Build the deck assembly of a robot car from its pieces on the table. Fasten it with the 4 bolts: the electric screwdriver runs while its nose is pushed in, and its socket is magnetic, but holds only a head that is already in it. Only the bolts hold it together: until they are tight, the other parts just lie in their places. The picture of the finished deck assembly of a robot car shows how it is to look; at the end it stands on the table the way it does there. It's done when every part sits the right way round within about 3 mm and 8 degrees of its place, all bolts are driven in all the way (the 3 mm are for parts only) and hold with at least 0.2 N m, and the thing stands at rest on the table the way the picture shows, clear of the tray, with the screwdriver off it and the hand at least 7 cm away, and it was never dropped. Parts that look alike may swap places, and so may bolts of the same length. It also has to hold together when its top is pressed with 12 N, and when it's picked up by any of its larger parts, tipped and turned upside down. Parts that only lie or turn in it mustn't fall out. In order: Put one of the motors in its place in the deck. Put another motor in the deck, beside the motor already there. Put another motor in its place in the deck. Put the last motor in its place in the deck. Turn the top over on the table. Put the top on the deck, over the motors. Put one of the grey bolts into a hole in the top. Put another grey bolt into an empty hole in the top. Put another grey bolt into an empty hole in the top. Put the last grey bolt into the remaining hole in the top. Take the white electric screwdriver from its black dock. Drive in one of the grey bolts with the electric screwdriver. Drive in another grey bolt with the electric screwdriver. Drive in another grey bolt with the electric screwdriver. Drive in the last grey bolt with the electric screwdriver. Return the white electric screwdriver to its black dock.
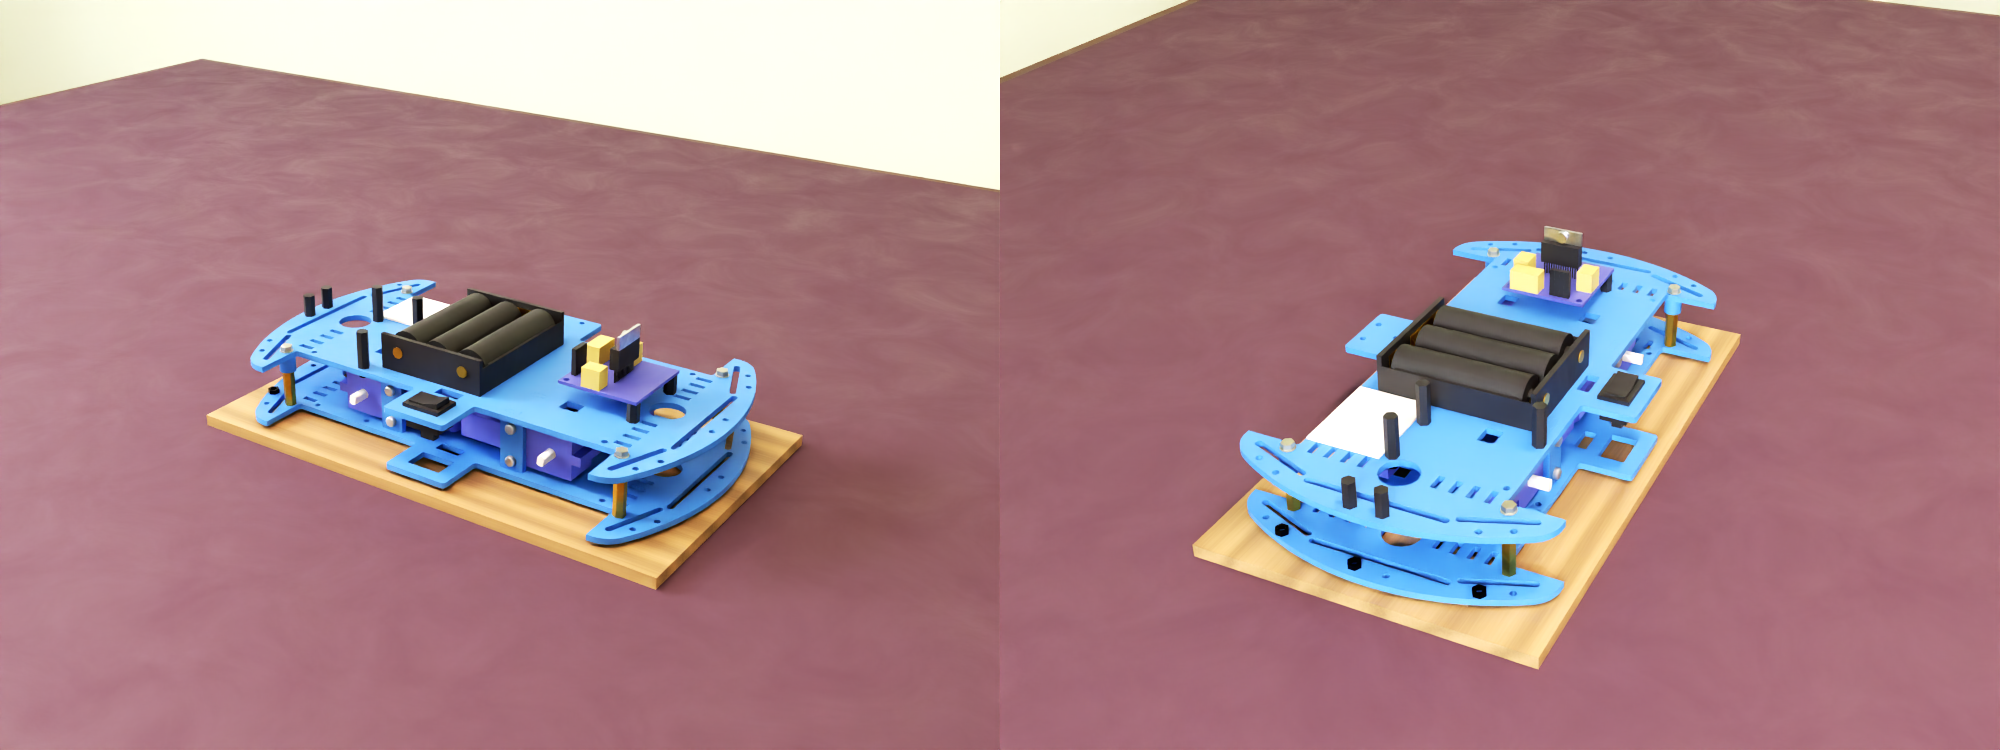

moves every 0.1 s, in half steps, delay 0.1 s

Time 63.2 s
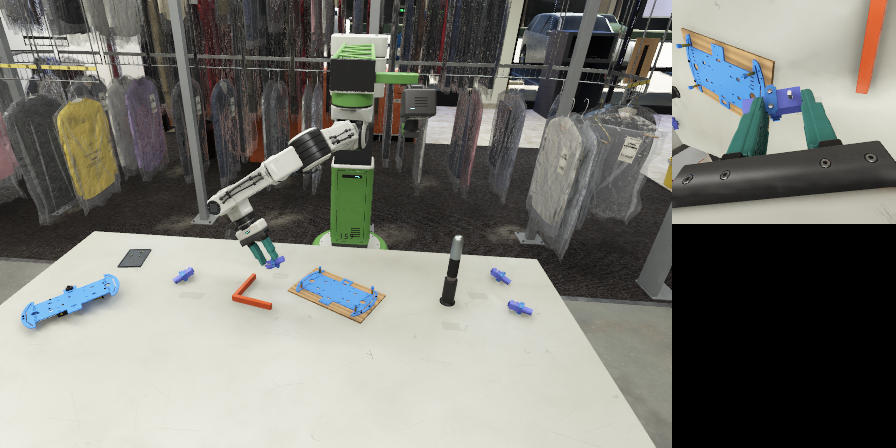C527 R459681532552584484420555524037e494585523

R597494465566504501500
R592494465565504512500e641522482
R588498466562504517500
R576506471552506522500
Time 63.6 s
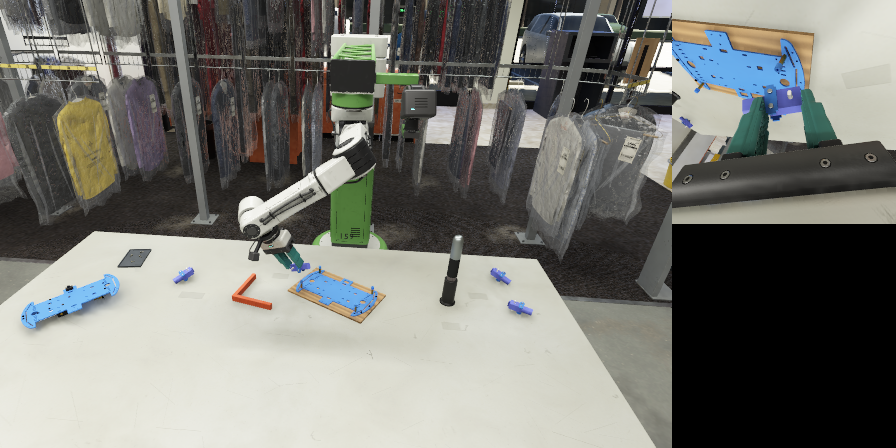C527 R479680525546585524418531548037e523590519

R562512475544506522500e588538508
R548514479534504519500
R538516484524502516500
R526518491514500510500
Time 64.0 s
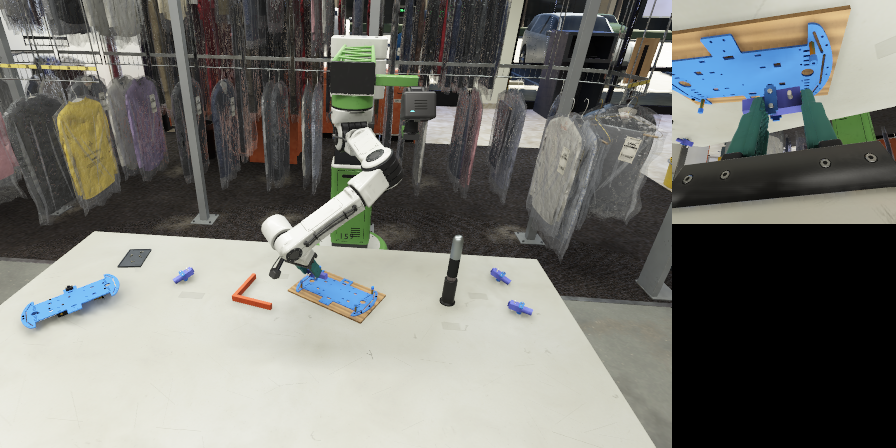C527 R490683521534582545417505555037e539598521

R514522496506500506500
R505518497
R502514501e494504498
hold
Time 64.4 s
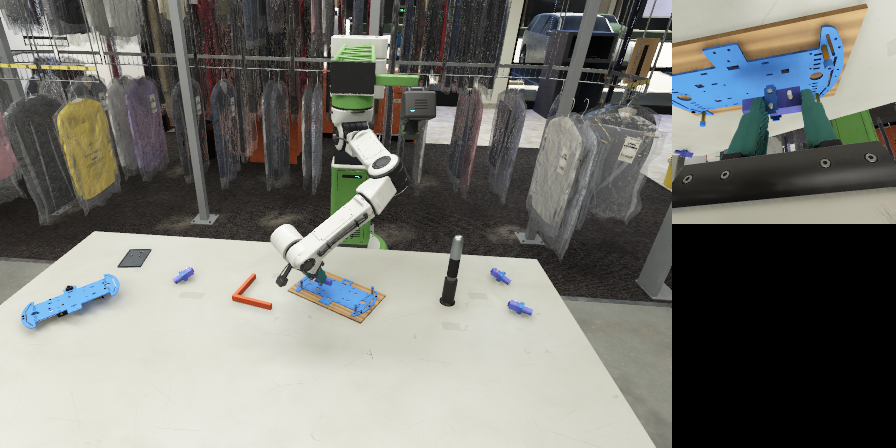C527 R492687520532582548416501555037e540601521

hold
R500500500500500500500
hold
hold
R500498500
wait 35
R497502495503500497500
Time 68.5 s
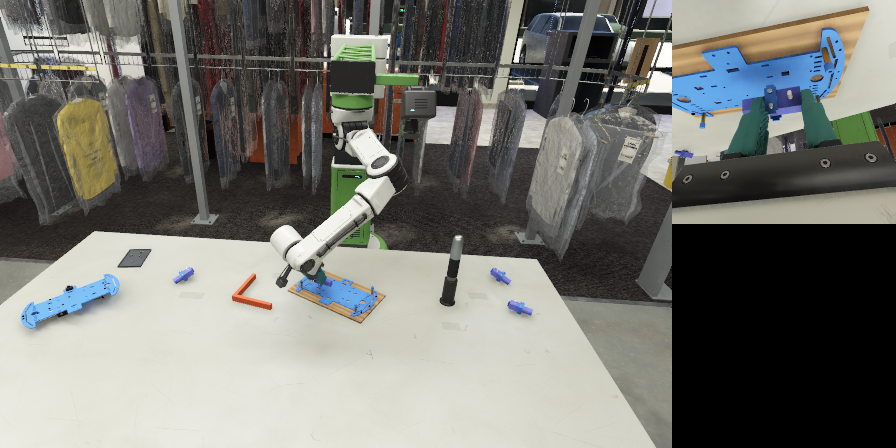C527 R492687520532582547417501555037e540601521

R495504488507502492500
R493508488508502486500
R495512494510500480500
R497516497511500478500
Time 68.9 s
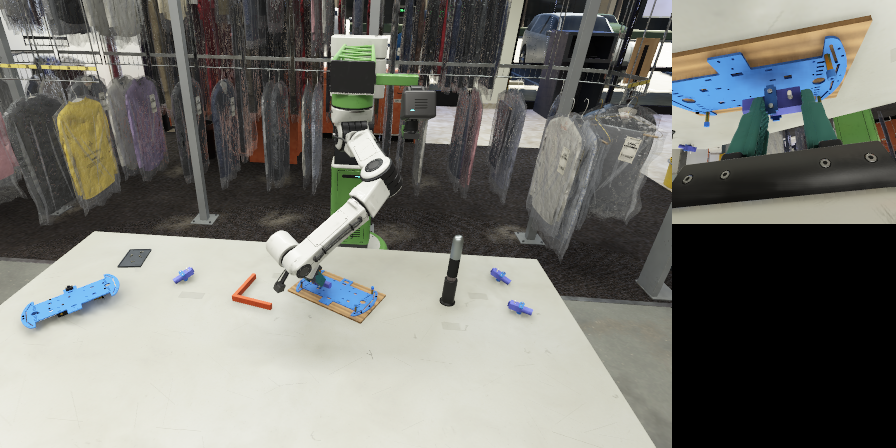C527 R491689518538577551417504556037e532605520

R499516498510502480500
R498514499509502484500
R498510499506500487500
R498508501
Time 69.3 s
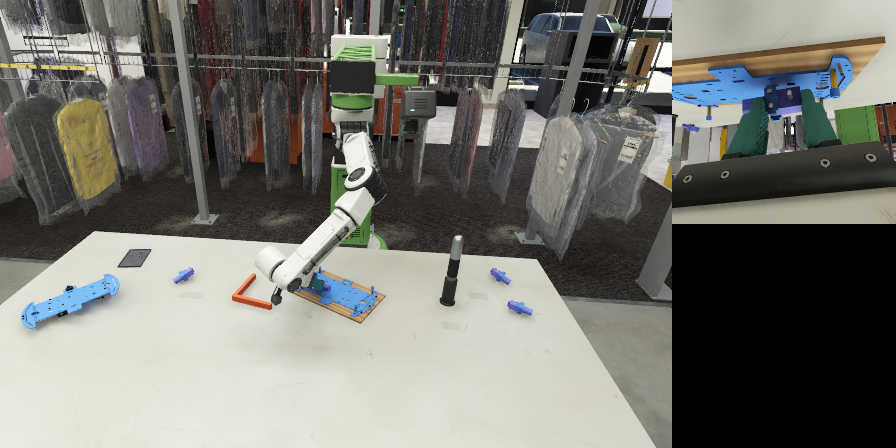C527 R490692518548567557418511557037e523611520

R500504500501500498500
R500502500
R498502499
hold
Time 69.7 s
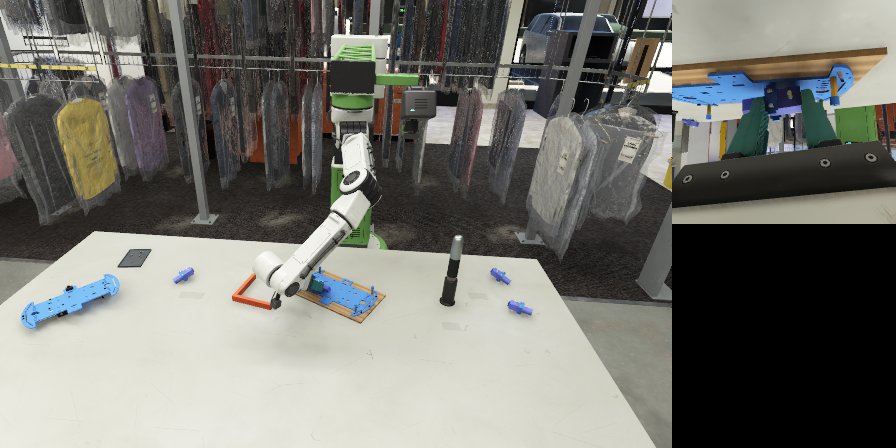C527 R490693517550565557418512556037e522611520

R498500501
R498500501
R496500501
hold
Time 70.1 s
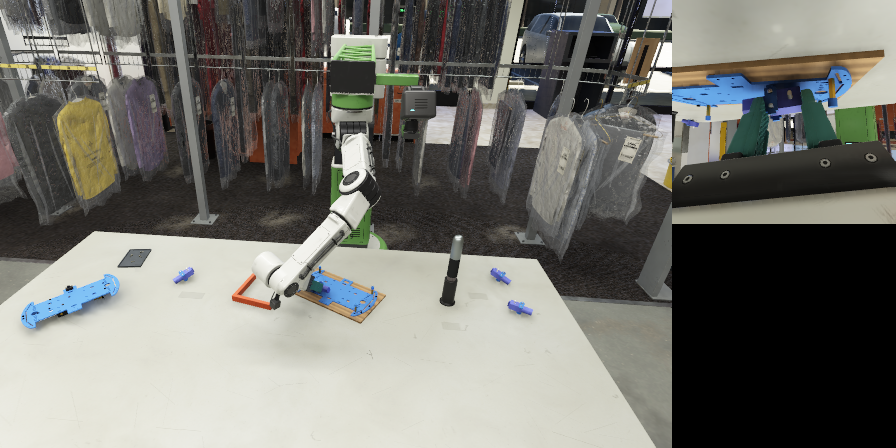C527 R490693517550565557418513557037e521612520

R496502501
R498502501499500502500
R498502501497500503500
R499500502494500506500e515484498
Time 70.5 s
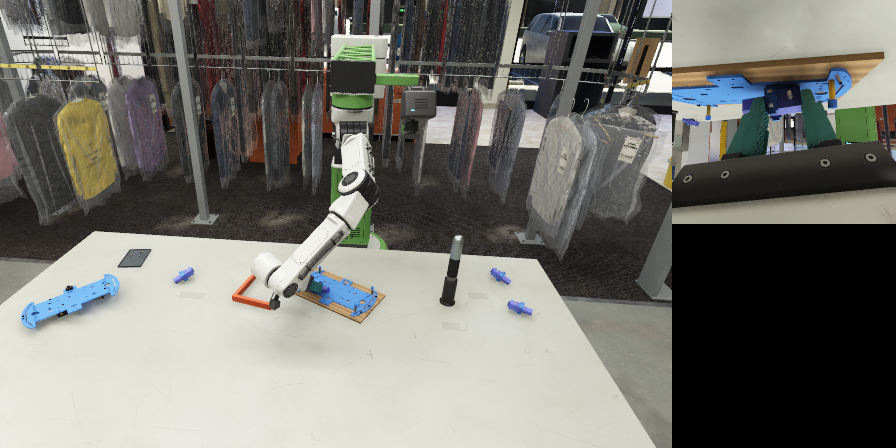C527 R489693518550565557419513557037e522612520

R499500502488500511500
R501498502487500515500
R501498504487500515500
R501498502489500515500
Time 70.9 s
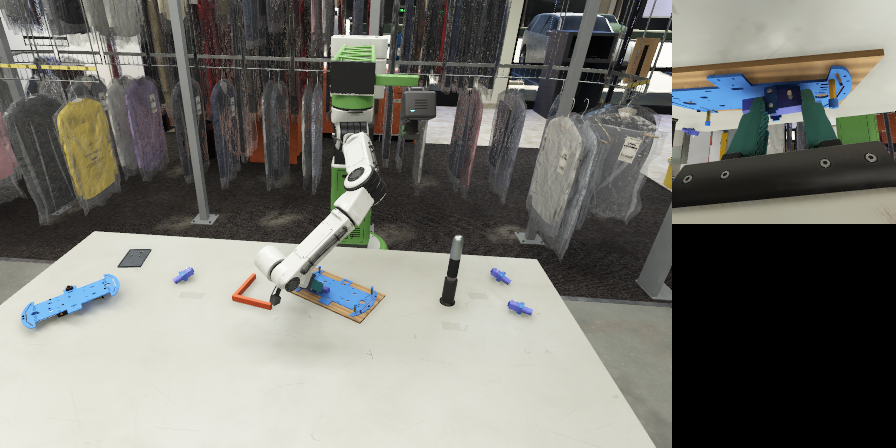C527 R490693518545574551418511556037e528607520

R501498502493500517500
R504500501495500515500
R504498501498500514500
R504498499501500511500e522492503
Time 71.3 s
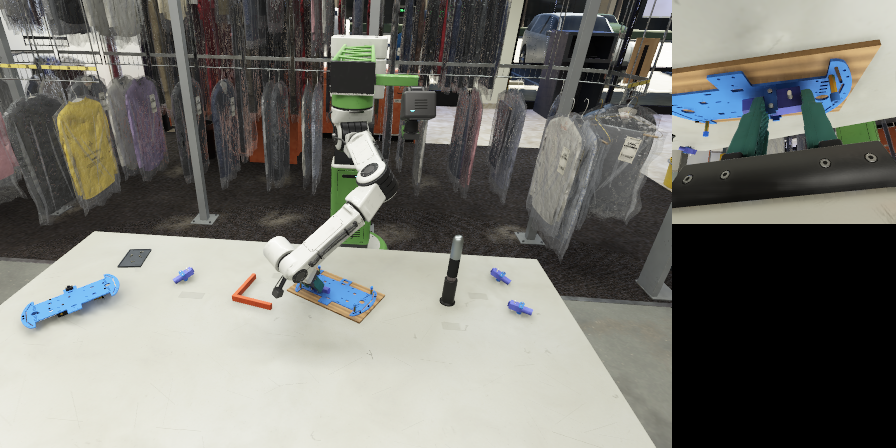C527 R490693518536581546417505556037e536605521

R502498499502500507500
hold
hold
R502500501500500500500
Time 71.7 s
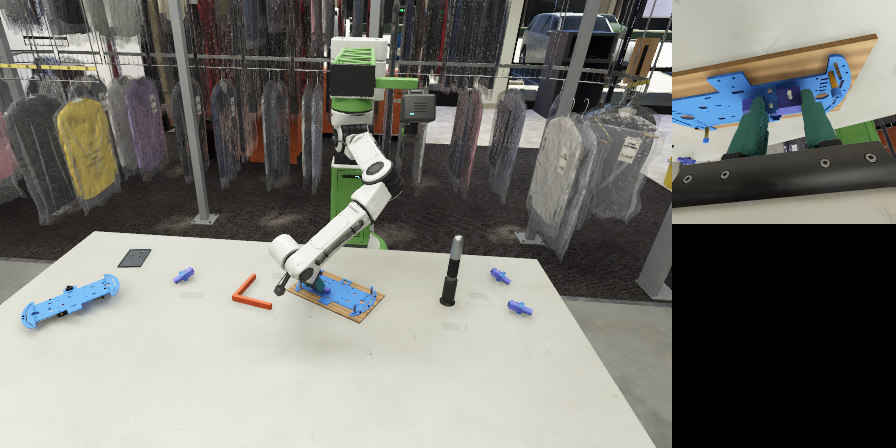C527 R490693518532582547417501556037e537605521

hold
hold
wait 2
R500500500500500500514
R500500500500500500509
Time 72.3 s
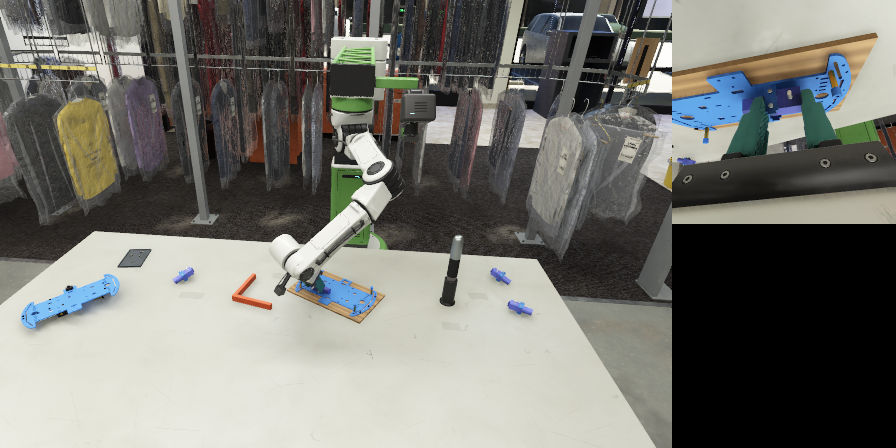C527 R491693518532582547417500556037e538605521

hold
hold
hold
R499496498
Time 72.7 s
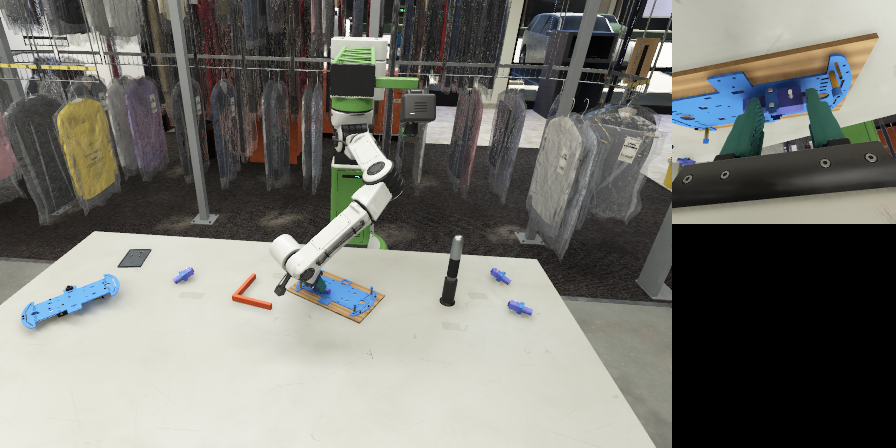C527 R491693518532582547417500556046e538605521

R497492497e506508502
R495482494e510512503
R497474491
R493460488
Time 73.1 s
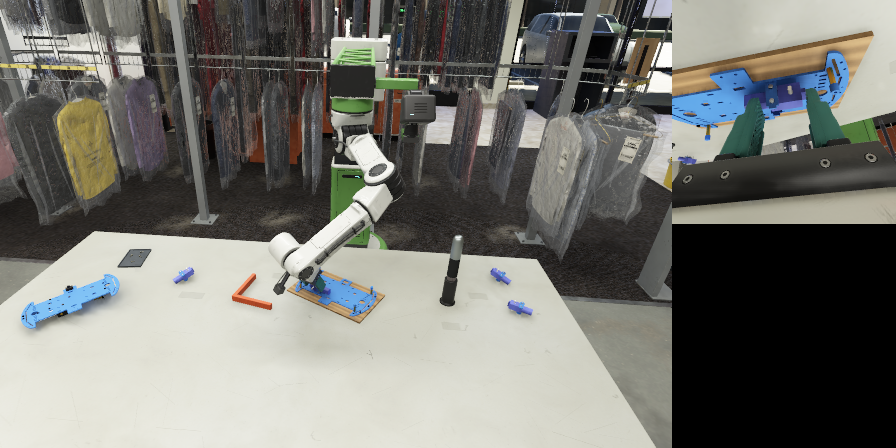C527 R490690517532582547417500556046e539606521

R491454489
R493452489
R492456491
R495464494e496476499
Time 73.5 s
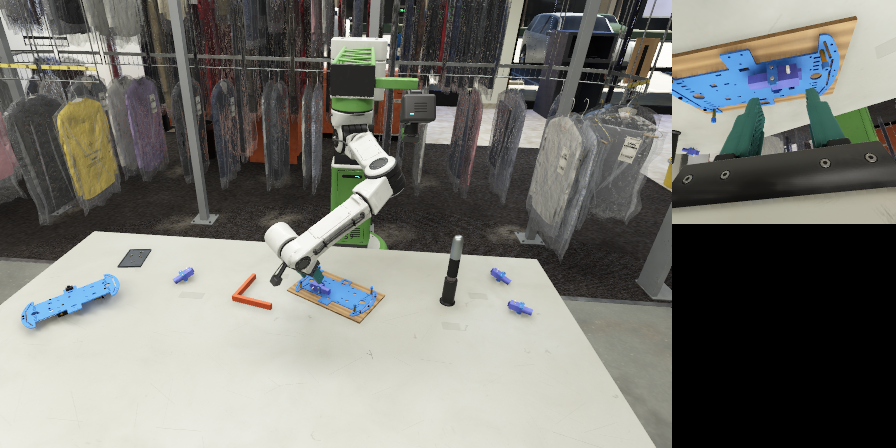C527 R488680514532582547417500556046e538601521

R497476497
R499490498
R500500500
hold
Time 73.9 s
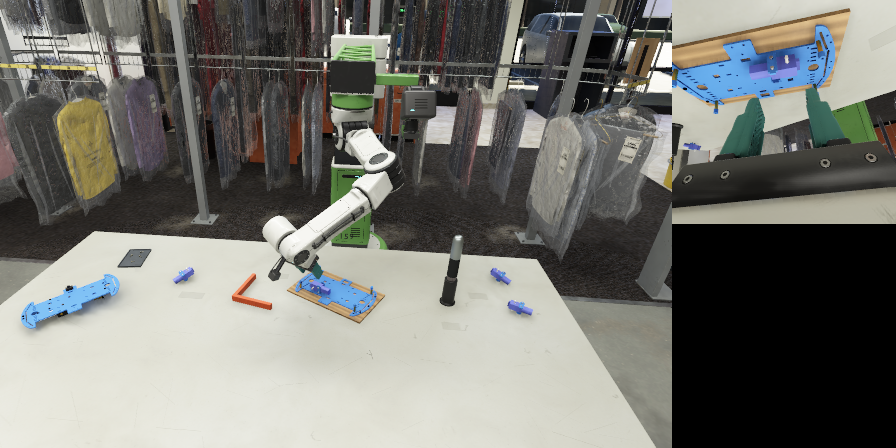C527 R488677514532582547417500556046e538599521

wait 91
R498500501
R491500503497500503500
R479502508494502505500
R467504513491504508500
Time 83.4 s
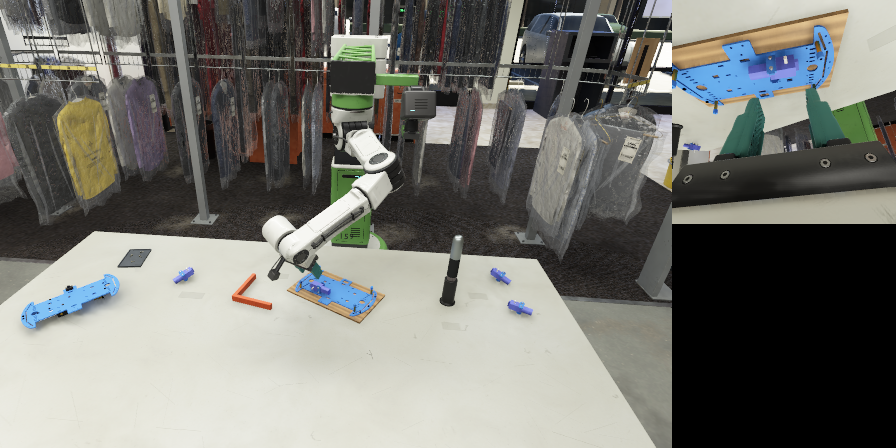C527 R487677514531583546417500556046e538599521

R450508518488504511500
R437508522483506514500e482496497
R422512529480508517500
R410514533480508519500e462498495
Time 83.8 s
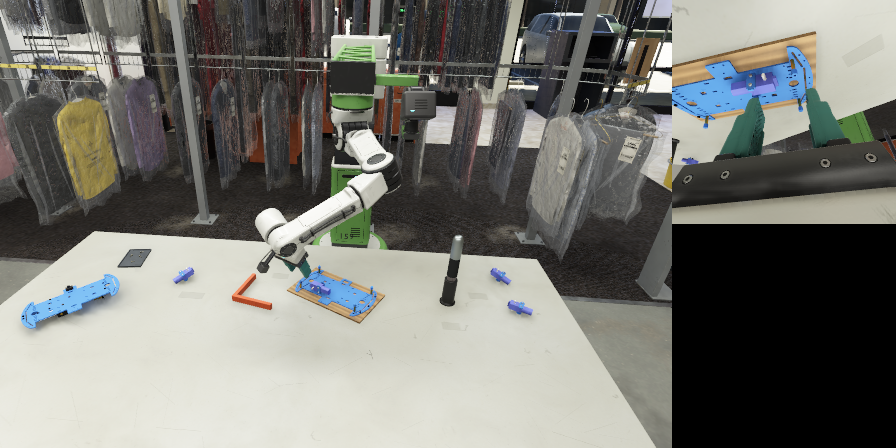C527 R475680518526590536420499560046e534599520

R403514535480508519500
R400516539481510515500e437502495
R398514538483510514500
R396510539486512512500e418506500
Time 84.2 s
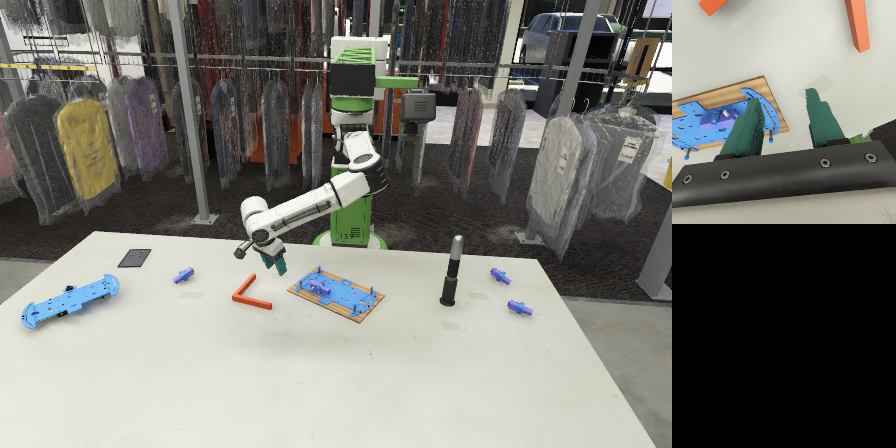C527 R454683526516596521424499565046e521600519

R395510541488512511500
R399514542491510508500e405510511
R402514541493510504500
R404512540495510503500e401514522
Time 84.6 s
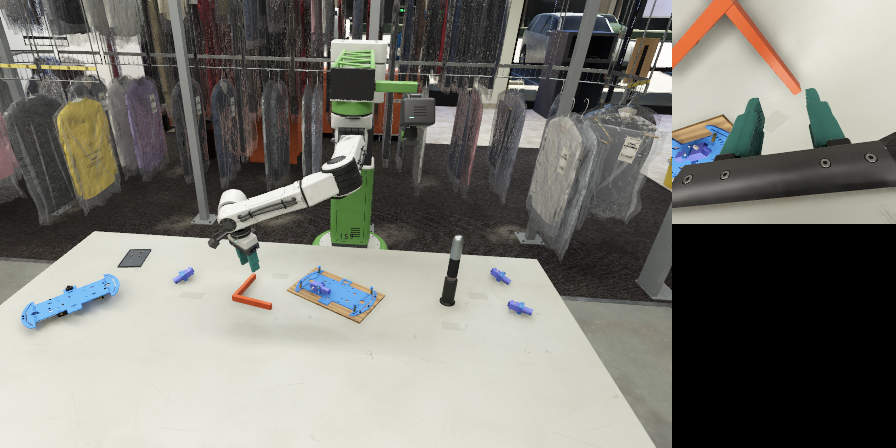C527 R432686534512599512430500571046e501602520

R404510540498510501500
R407512538501510498500e401518537
R409512539501510496500
R418520536501510496500e410526548
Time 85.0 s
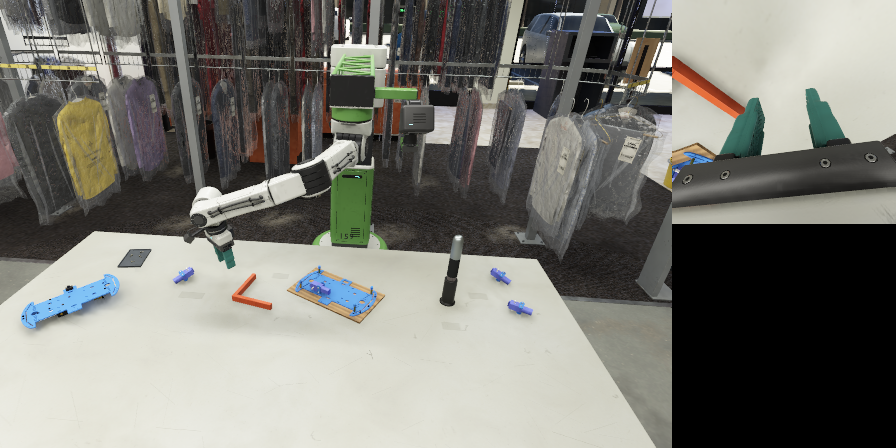C527 R411688542513599510436501576046e479606527

R428526530503508497500e422526549
R444530525502506499500e438528546
R458524521502504499500e454524540
R473524515e469522532
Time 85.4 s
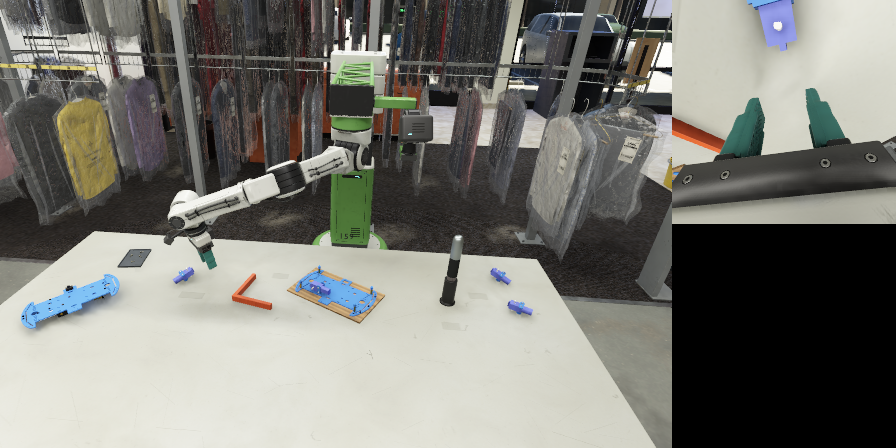C527 R397694549517598511440501580046e465611536

R485524508502502501500e482520526
R495518503e493514517
R498512501e496510513
R500504500500500500500
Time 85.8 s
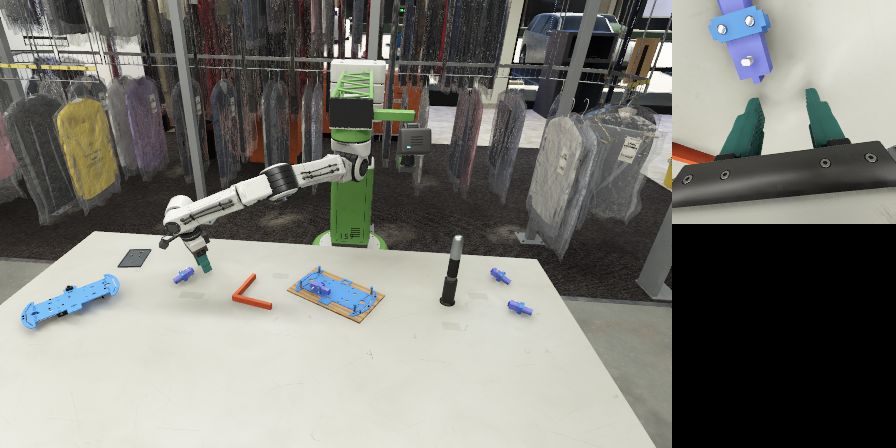C527 R394699550517598512441501581046e462614539

hold
hold
hold
hold
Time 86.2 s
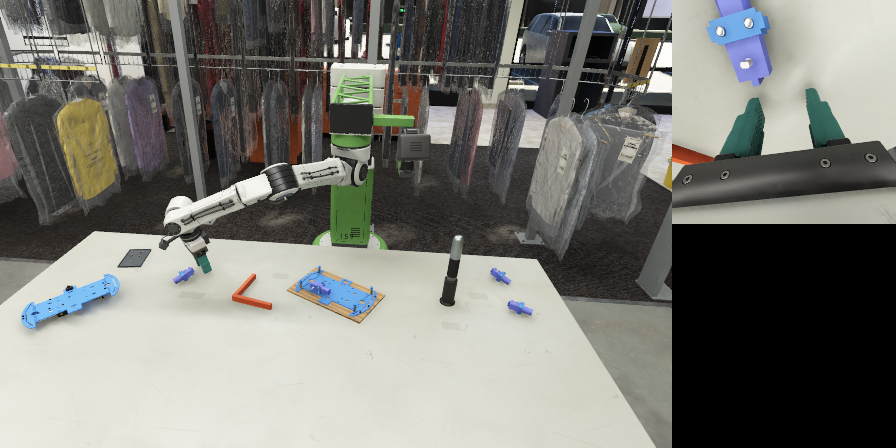C527 R394699550517598512441501581046e462614539

hold
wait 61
R500498500
R500492500
R500484500e506502495
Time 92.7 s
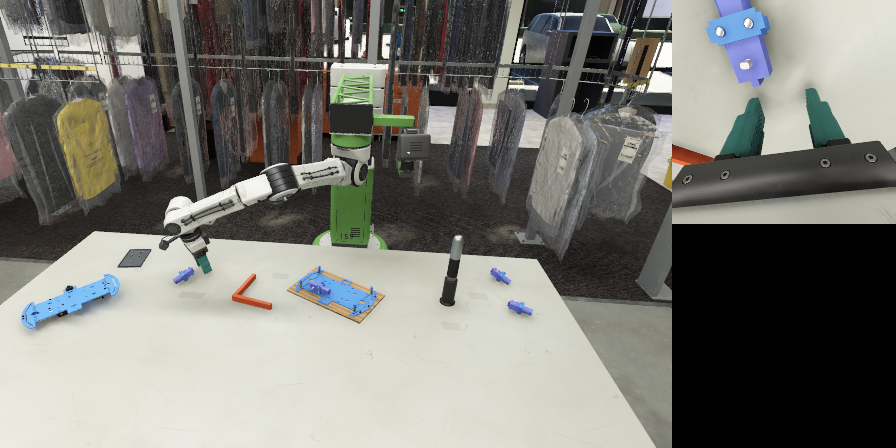C527 R394698550517598512441501581046e463614539

R501480502
R502480501
R500478500
R500478500
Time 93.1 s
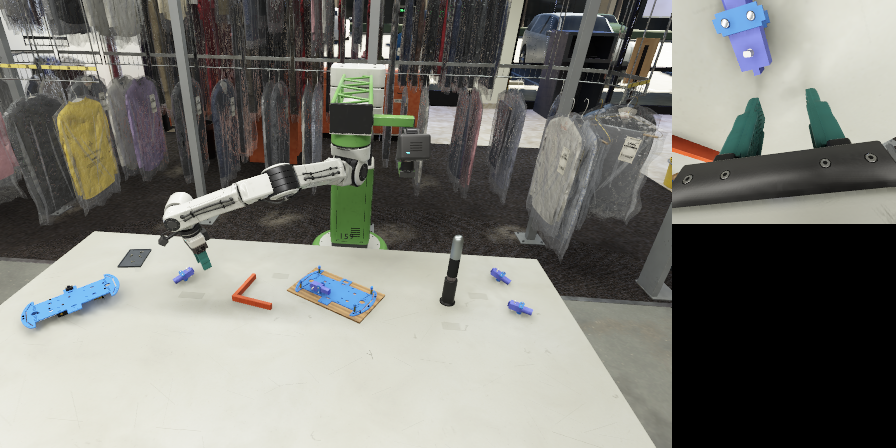C527 R394694550517598512441501581046e464613538

R499482502
R499486502
hold
R500498500
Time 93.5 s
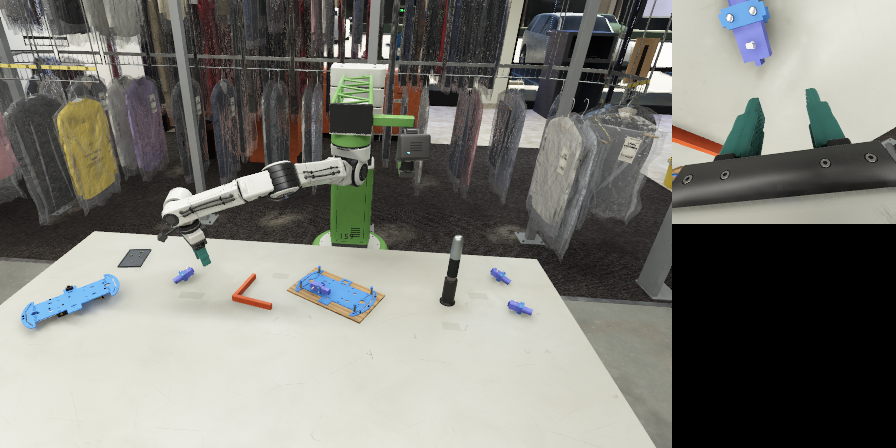C527 R394691550517598512441501581046e464612538

hold
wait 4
B499498500
B497494500
B494490500
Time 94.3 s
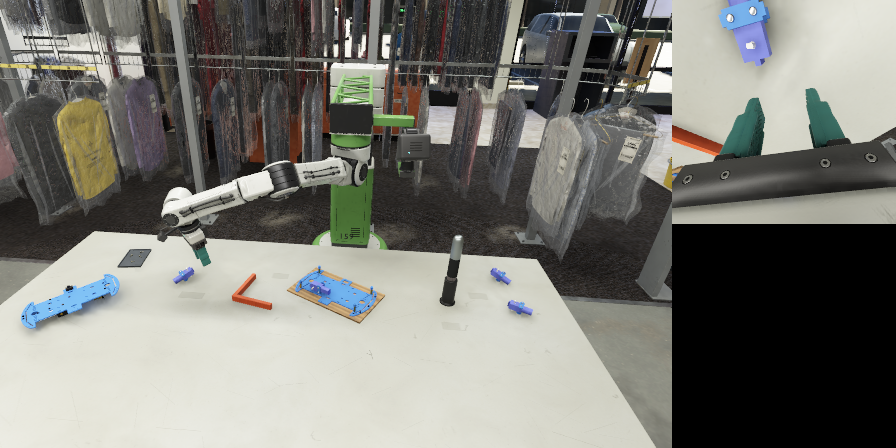C527 R394691551517598512441501581046e463612539

B492486500
B489481500
B487476500
B484473501
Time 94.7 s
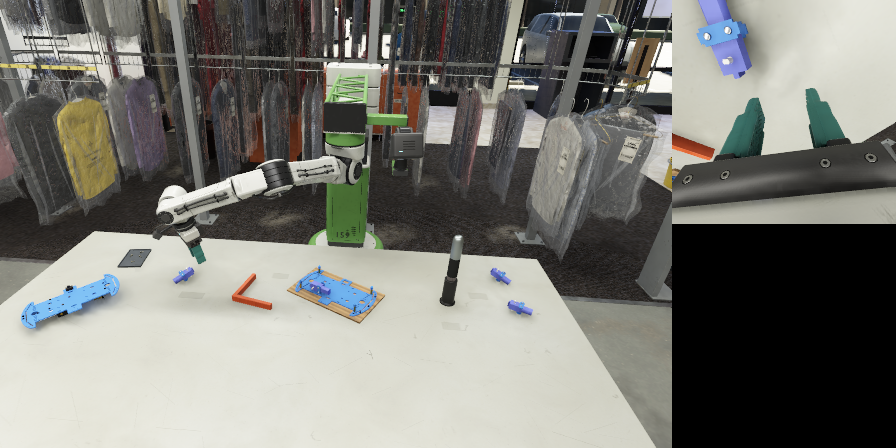C527 R387692555517598512441501581046e455612544

B482469501
B480465500
B479462500
B477460500
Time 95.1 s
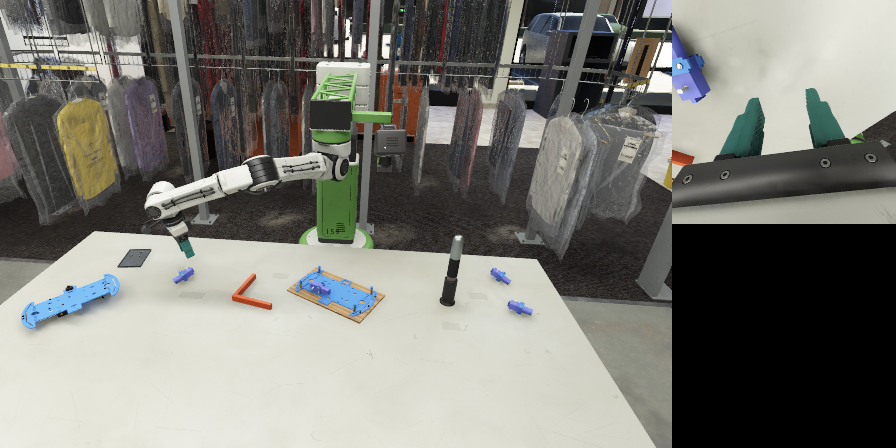C527 R373692565517598512441501581046e441612554

B475458500
B475455501
B474454501
B473453500
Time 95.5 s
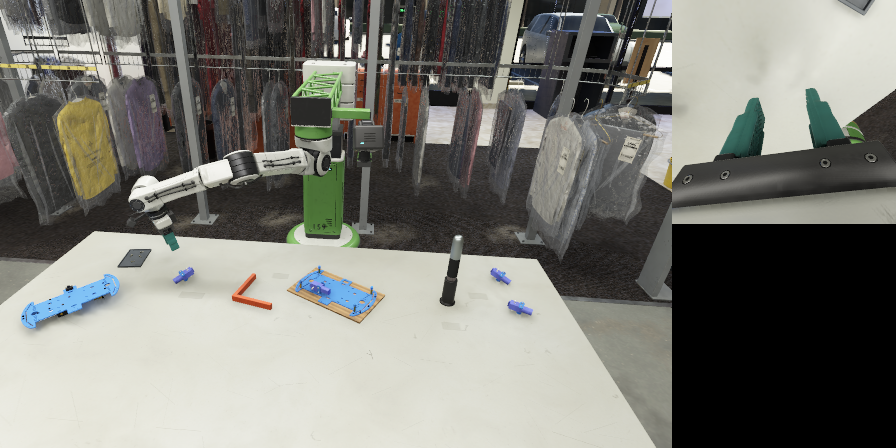C527 R355691577517598512441501580046e423612567

B473453500
B473453500
B473454500
B474454501
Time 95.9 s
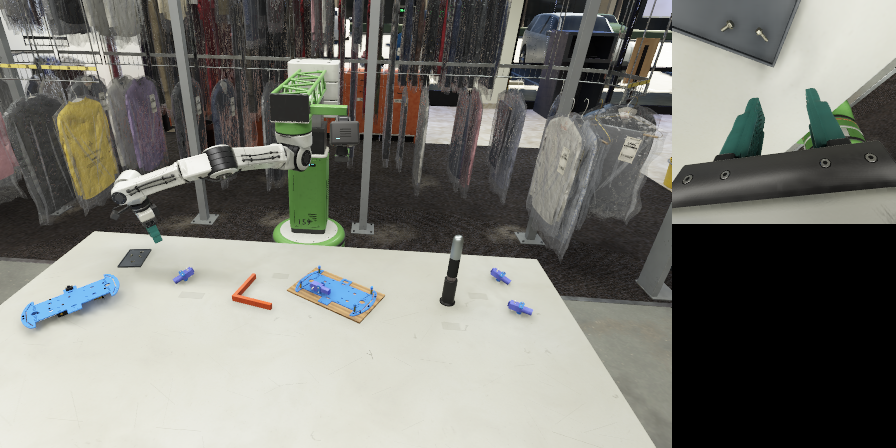C527 R333691592517598512441501580046e403612581

B475456501
B476458500
B477460500
B479463500
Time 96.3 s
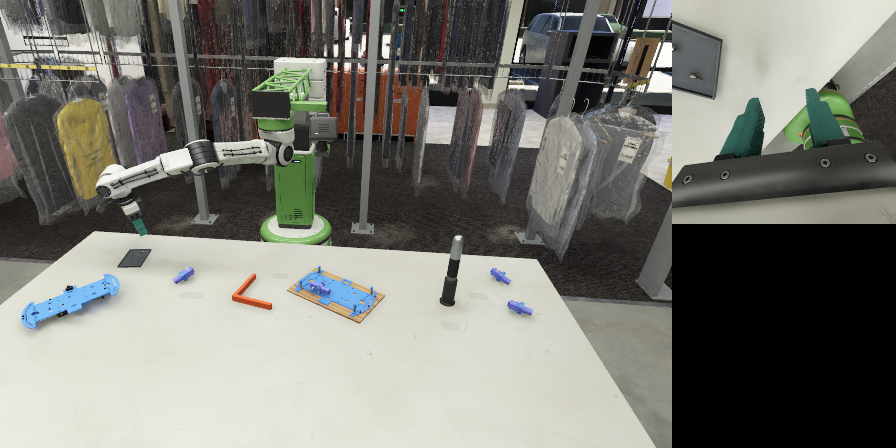C527 R318691603517598512441501580046e385612593

B481466500
B483470500
B485474500
B487477500
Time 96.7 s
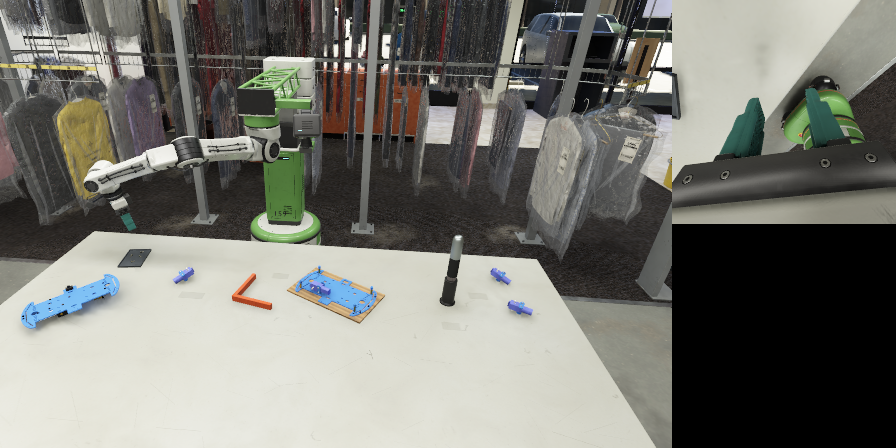C527 R304691612517598512441501580046e373612601

B489481500
B492486500
B495491500
hold
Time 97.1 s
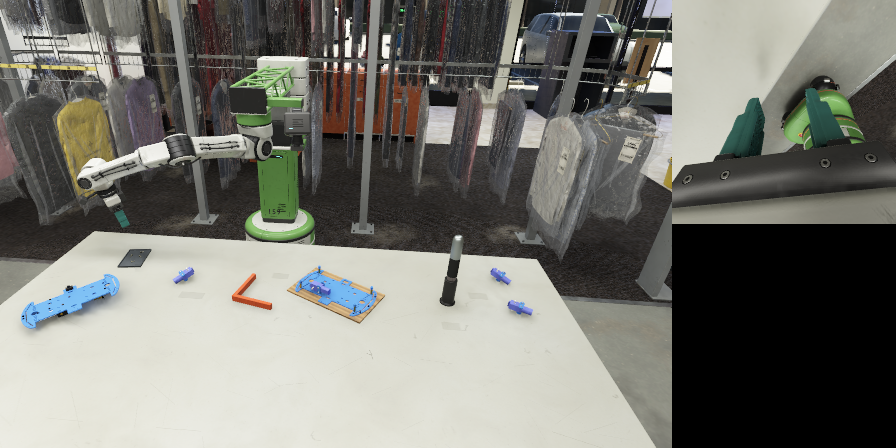C527 R297691617517598512440501580046e366612605

hold
hold
hold
hold
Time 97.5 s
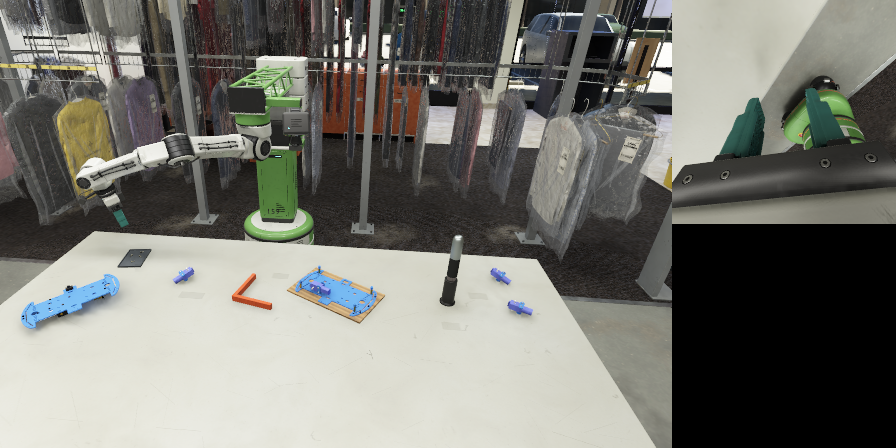C527 R297691617517598512440501580046e366612606

hold
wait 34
R501498496498498499500
R506498487497496497500
R514498475494490494500
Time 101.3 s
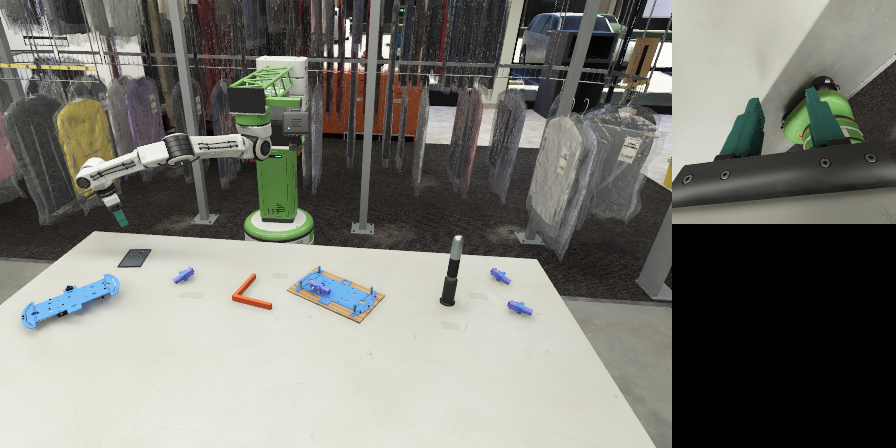C527 R297691616518598511439502580046e366612606

R524498463488484492500e509502492
R532498449483478488500
R541496433479474487500
R552492420473468486500
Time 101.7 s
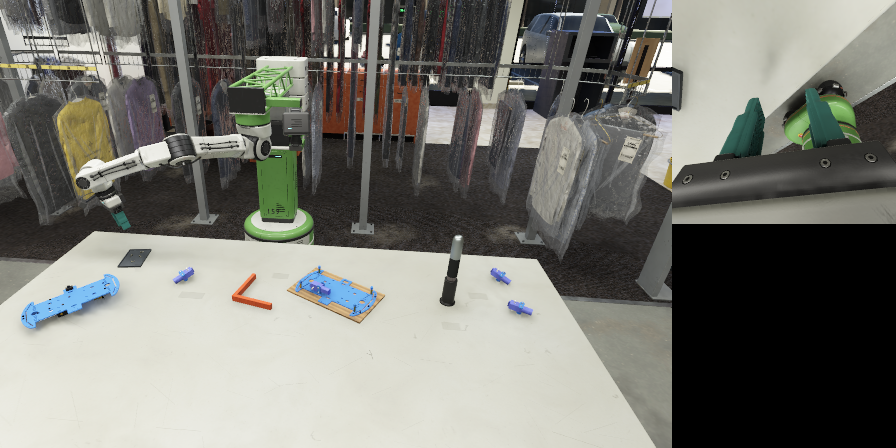C527 R304691605524597503429516568046e369611604

R560488412467464484500e523490486
R565488409465462483500
R572490409463462484500e530496484
R575490412460462486500
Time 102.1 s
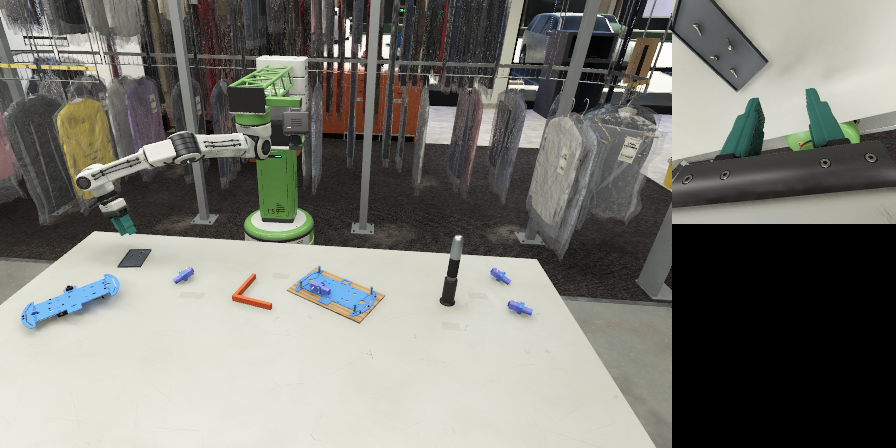C527 R318689586537592488417539540046e375609601

R576490416459464490500e534496483
R578488421459464492500
R582488425459466492500
R585484428456468493500e539488483
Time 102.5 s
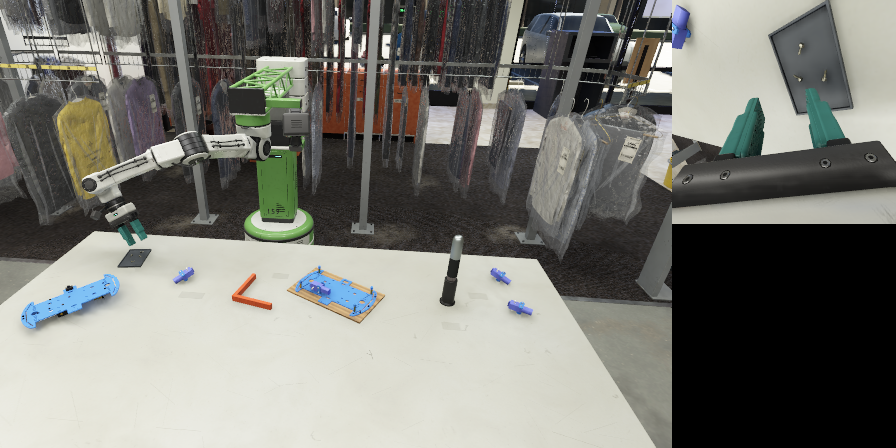C527 R335686569548583472414551503046e382607598

R588488431456468495500
R591488434455468497500
R595486437454470499500e549494484
R593486443454474499500
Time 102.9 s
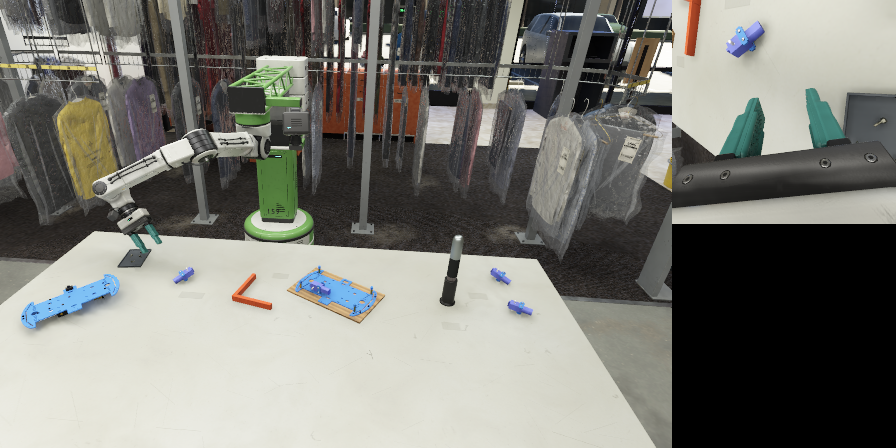C527 R355684555558570459419548466046e392605594

R584494450458478500500
R574502458464482502500
R563508465470486501500
R549512475479490500500
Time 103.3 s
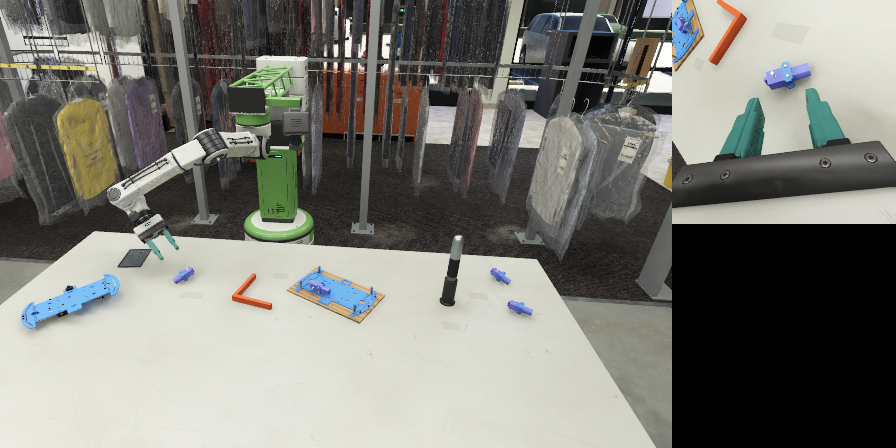C527 R372684545565557450426534442046e400604592

R534516483487494500500e520520489
R521516487492496500500
R508514494e510520495
R502510499
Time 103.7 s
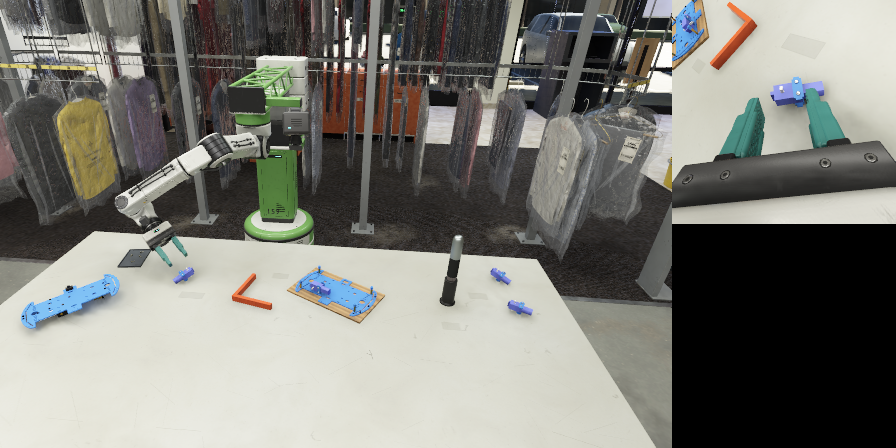C527 R376687542566554448427531439046e403608590

hold
hold
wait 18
R500500500
R502504499
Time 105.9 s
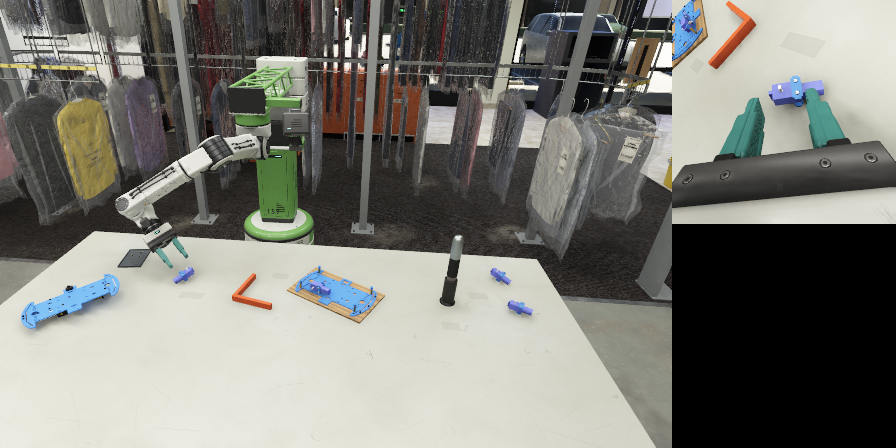C527 R376688542566554448427531439046e404609590

R505510497499502502500
R508514494
R511516491
R514520490
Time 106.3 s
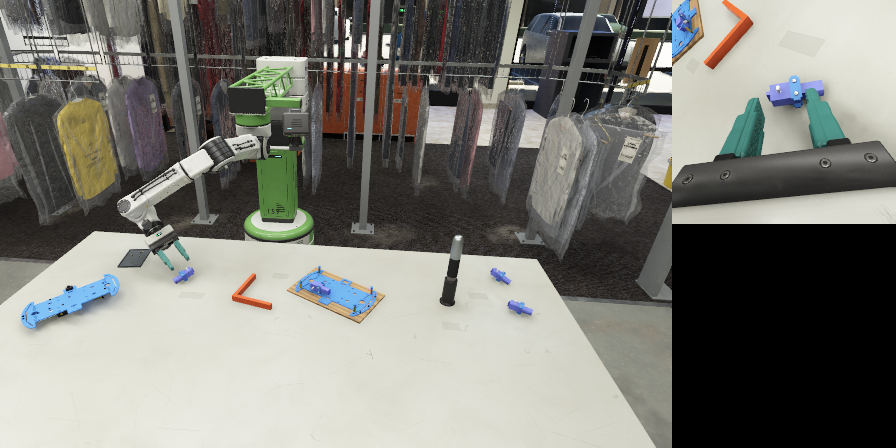C527 R378691541565555448426530439046e405611589

R514518488
R514514490
R511508493
R506506494
